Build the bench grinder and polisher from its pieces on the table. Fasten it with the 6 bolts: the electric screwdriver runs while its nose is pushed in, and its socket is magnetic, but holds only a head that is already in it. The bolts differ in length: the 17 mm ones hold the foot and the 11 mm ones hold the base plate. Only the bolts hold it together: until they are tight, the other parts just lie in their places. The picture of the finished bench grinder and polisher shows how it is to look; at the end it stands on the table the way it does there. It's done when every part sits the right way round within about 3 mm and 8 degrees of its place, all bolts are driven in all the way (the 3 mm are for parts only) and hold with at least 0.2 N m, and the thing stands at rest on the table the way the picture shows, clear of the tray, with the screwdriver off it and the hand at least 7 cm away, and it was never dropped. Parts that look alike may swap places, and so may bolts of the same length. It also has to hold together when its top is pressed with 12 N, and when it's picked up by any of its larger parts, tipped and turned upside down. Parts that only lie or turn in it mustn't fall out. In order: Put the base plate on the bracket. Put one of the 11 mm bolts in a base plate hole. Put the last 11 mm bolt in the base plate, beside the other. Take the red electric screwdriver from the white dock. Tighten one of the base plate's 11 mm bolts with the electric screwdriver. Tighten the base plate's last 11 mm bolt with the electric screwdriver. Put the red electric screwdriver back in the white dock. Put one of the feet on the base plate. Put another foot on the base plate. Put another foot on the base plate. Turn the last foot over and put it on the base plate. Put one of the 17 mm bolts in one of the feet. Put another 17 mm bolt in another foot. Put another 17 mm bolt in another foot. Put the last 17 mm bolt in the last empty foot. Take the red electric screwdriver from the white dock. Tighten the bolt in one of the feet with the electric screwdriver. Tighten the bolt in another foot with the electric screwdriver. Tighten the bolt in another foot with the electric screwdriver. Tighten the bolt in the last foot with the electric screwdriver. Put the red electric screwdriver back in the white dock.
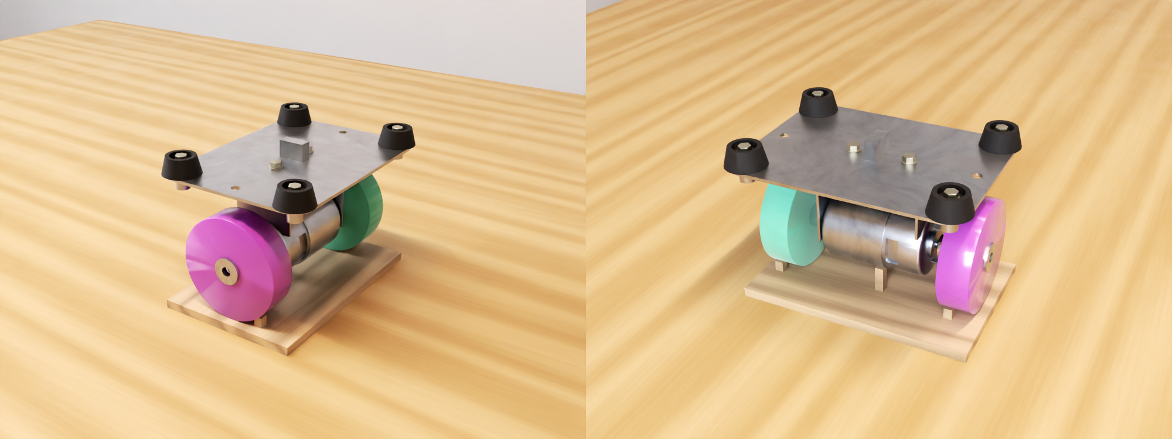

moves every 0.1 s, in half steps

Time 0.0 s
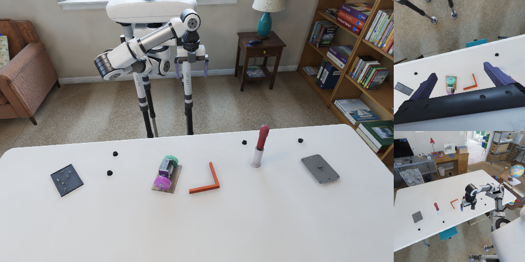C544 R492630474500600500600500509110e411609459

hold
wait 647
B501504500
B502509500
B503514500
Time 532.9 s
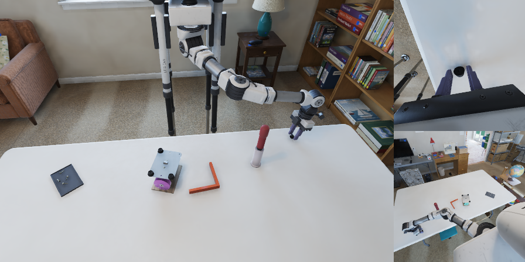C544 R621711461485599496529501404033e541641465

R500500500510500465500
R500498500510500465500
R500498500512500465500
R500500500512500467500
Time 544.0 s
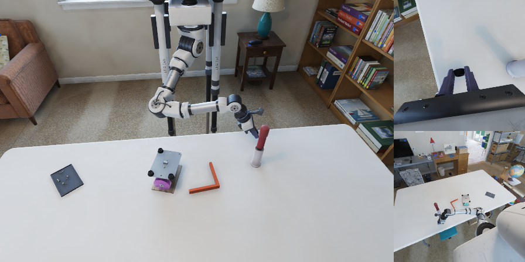C544 R570702454555584497493501400024e452671473

R396486473502522530500
R398486471504520528500
R400484467506520528500
R400484463508522529500e468458500
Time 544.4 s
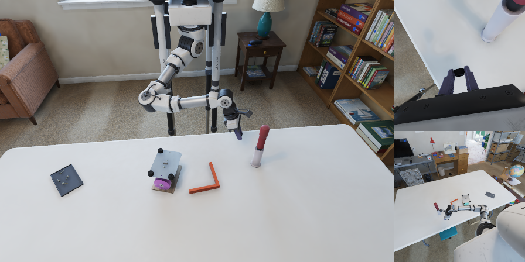C544 R551699449538592492479500402024e442661473

R402486461508522529500
R403486457508522529500
R405484455510522529500
R407484456512522527500
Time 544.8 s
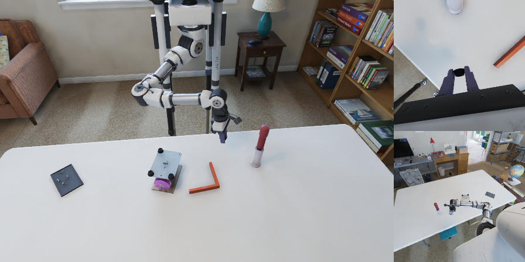C544 R527695439514599495461501408024e436652473

R407484456512522527500e484462497
R407482454512520525500
R409482454512520525500e487438491
R409482456514522525500e487418487
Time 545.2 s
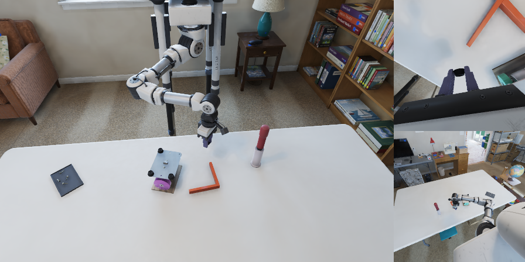C544 R509692430498600502448501414024e432642472

R409482456514522525500e491408487
R409482458516520523500e499406488
R412482460517520521500e505422488
R422486465515520519500e511440489
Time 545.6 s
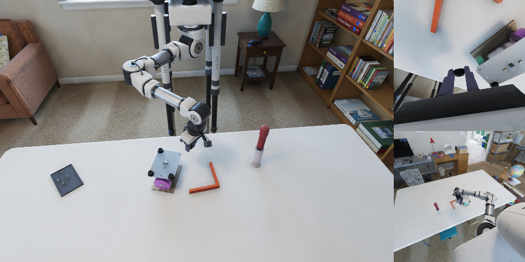C544 R488688420481596518433501425024e432623470

R432490469513516517500e515452489
R447494476509512513500
R469500486506508506500
R483500491504504504500
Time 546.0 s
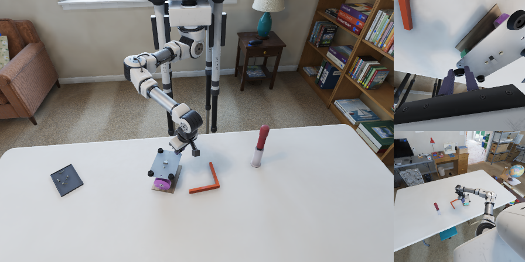C544 R478687415475593526427500431024e434617468

R492504497
R498504500
hold
R500502500
hold
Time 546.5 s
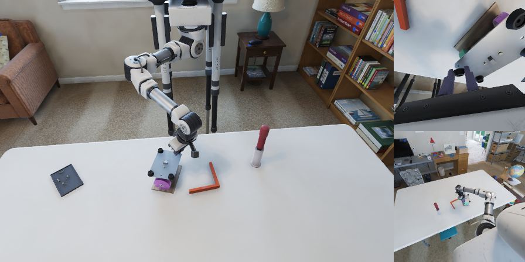C544 R477688415475593527427500431024e434617467

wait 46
R500502498
R502504498
hold
R500504500
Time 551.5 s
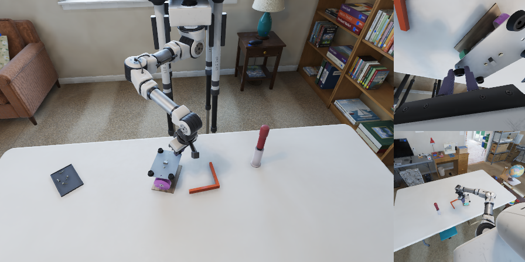C544 R477688415475593527427500431024e435617467

R500504500
hold
R500502500
hold
hold
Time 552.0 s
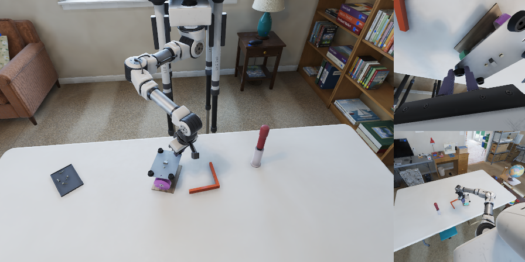C544 R477689415475593527427500431024e435618467

hold
R500502500
R500502500500500500515
R500500500500500500509
R500500500
hold
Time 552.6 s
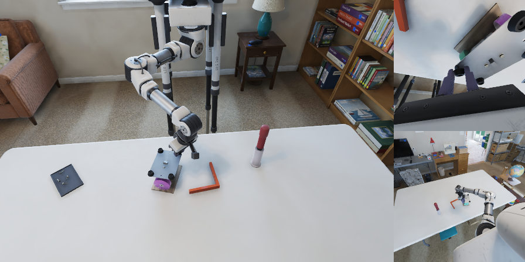C544 R477689415475593527427500431024e435618467

hold
hold
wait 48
R500498500
R500494500
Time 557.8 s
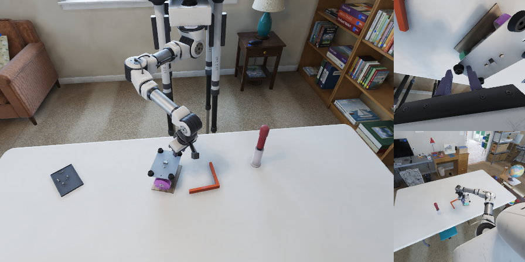C544 R477689415475593527427500431033e435618467

R500484500e504476498
R500472500e506456498
R500460500
R500452500
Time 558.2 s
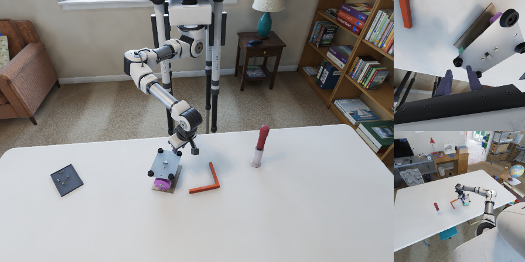C544 R477682415474593527427500431033e435611467

R500456500
R500460500e506464502
R500472500e508460503
R500484500
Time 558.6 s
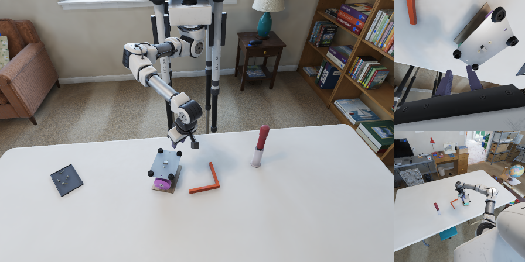C544 R477675415474593526427500431033e436604468

R500494500e506484500
hold
hold
hold
hold
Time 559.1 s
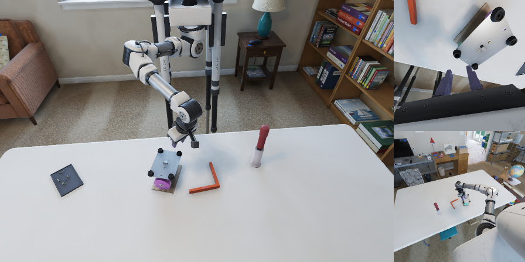C544 R477674415475593527427500431033e437602468

hold
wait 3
B500498500
B501494500
B503487500
